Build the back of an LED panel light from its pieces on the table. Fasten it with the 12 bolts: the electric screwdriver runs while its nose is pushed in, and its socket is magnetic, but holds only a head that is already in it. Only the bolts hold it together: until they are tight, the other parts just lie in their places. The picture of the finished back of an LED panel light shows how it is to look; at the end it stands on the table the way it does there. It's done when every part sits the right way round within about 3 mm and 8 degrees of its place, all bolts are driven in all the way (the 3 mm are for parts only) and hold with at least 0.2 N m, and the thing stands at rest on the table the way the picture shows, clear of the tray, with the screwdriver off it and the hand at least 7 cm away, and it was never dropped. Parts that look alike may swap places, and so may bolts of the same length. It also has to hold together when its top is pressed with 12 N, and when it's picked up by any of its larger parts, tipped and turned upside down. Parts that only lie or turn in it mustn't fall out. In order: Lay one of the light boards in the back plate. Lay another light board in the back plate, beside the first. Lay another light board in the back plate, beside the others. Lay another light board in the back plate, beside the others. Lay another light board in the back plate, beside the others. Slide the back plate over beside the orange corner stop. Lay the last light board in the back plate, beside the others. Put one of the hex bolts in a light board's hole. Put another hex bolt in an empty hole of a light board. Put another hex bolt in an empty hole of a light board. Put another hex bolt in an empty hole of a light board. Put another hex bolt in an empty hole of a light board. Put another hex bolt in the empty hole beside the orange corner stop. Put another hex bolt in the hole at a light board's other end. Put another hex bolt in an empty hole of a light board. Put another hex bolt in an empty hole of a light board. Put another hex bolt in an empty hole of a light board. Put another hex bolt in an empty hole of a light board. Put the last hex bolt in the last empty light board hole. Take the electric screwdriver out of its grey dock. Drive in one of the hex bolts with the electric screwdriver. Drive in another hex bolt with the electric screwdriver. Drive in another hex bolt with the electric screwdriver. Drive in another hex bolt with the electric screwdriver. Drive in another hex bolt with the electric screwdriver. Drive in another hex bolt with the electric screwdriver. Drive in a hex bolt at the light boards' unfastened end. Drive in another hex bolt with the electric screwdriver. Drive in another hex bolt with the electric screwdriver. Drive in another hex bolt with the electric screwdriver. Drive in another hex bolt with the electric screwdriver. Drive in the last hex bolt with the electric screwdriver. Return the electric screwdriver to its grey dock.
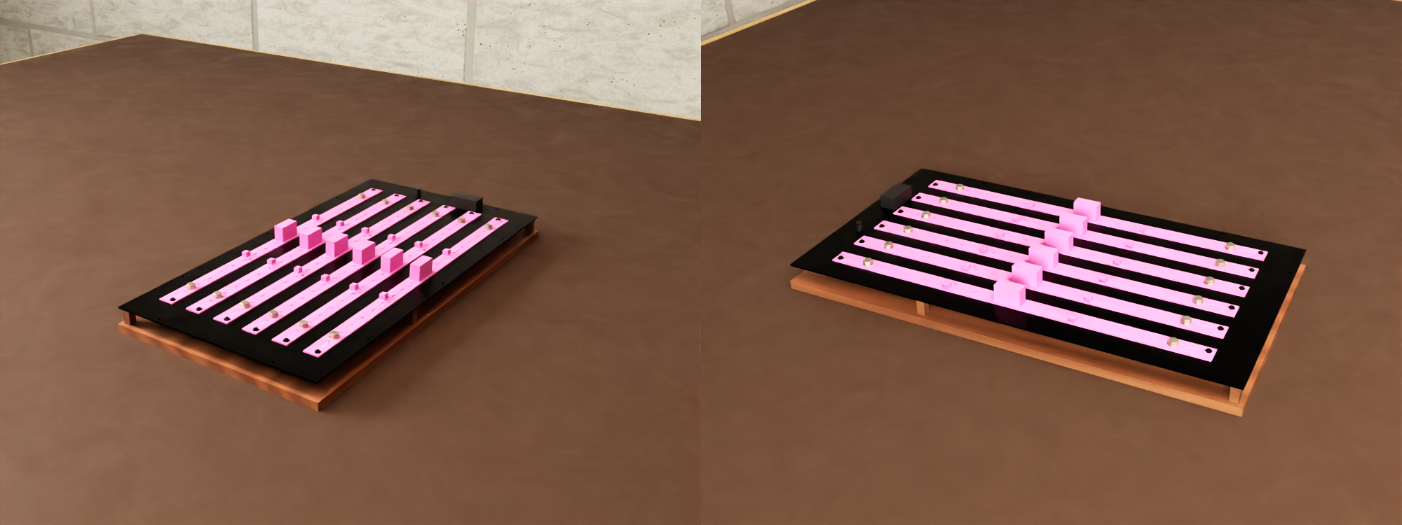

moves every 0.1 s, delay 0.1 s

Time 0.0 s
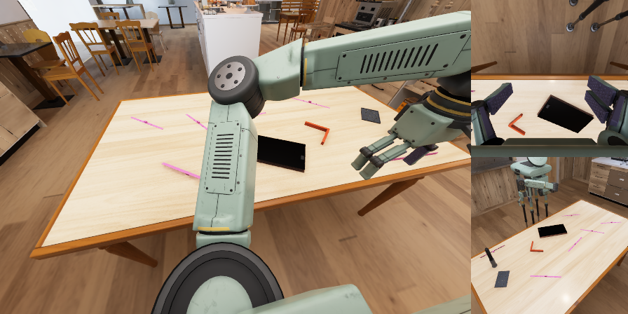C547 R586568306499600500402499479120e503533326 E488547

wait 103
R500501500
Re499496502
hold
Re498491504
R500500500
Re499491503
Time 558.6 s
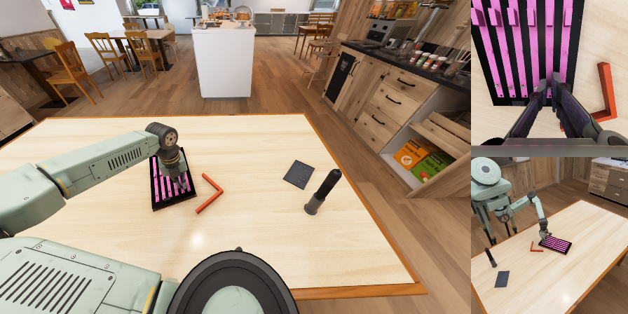C544 R446633345499600501592501539006e416552262 E498545

R500500500
hold
hold
hold
hold
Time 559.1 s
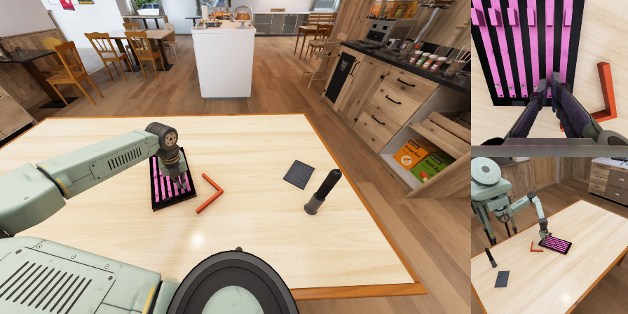C544 R446633345499600501592501539006e416552262 E498545

hold
hold
hold
hold
R500499500
R500498500
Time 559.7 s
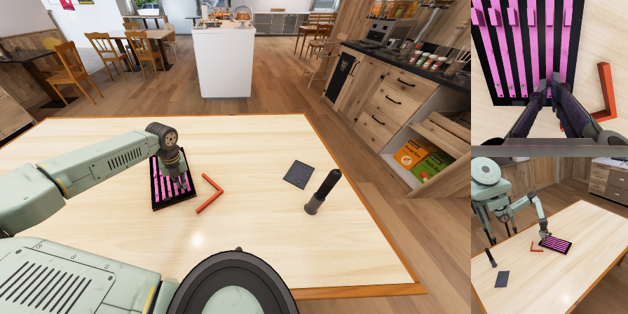C544 R446633345499600501592501539006e416552262 E498545

hold
hold
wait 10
R500499499499500501500
hold
R500500500
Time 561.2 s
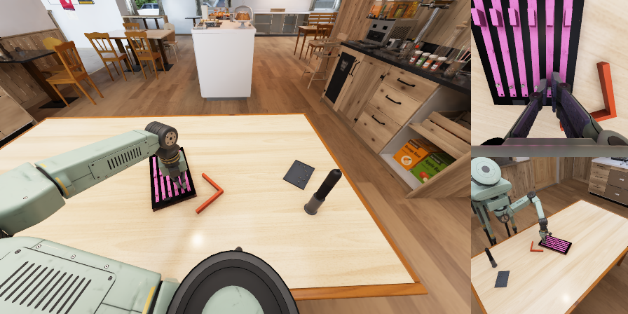C544 R446632345498600501592502539006e416551262 E498545

hold
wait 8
R501501501
hold
R500502500
hold
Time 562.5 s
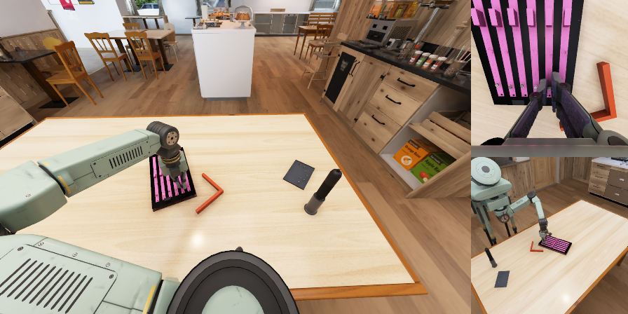C544 R446633345498600500592502539006e416551263 E498545

R500502499
R500502500
R500500500
hold
hold
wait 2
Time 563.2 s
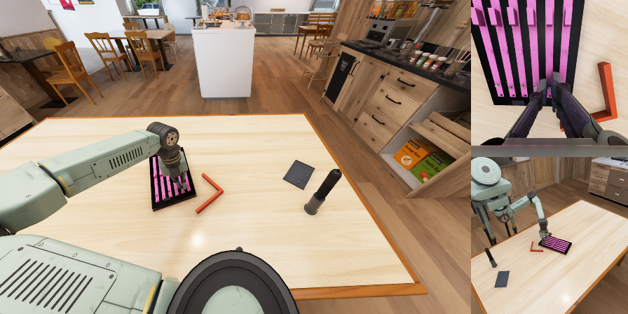C544 R446633345498600500592502539006e416551263 E498545

hold
hold
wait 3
R500499500
R500498500
hold
